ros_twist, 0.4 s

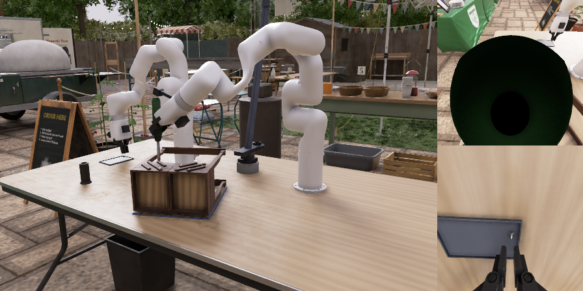R 153 -661 54, 0 19 -98, -100 2 0, 11. L 510 -29 287, 3 -78 -62, -100 -4 0, 29. Camera 1466 958 544, -77 -59 -23, -60 80 -3

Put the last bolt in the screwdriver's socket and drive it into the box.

right_twist: {linear: {x: -0.001, y: 0.000, z: -0.031}, angular: {x: 0.00, y: 0.00, z: 0.00}}
right_gripper: {position: 0.011}
left_twist: {linear: {x: 0.000, y: 0.000, z: 0.000}, angular: {x: 0.00, y: 0.00, z: 0.00}}
left_gripper: {position: 0.000}
